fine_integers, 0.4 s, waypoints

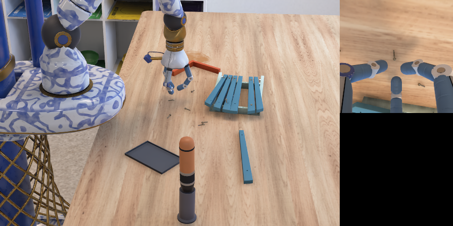R 372 223 44, 0 0 -100, 38 92 0, 21, tips 0 -24 141, 14 8 139, -13 8 137. Base. Camera 485 -1508 903, -6 87 -48, 100 7 0
37249,22274,4394,-6118,-30788,-22,2116,0,-2417,14118,1423,807,13883,-1320,758,13731,0,0,0

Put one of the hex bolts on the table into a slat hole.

37057,22091,3557,-5404,-30918,-21,3260,0,-2914,13366,1660,972,13280,-1689,932,13273,11,-8,-1
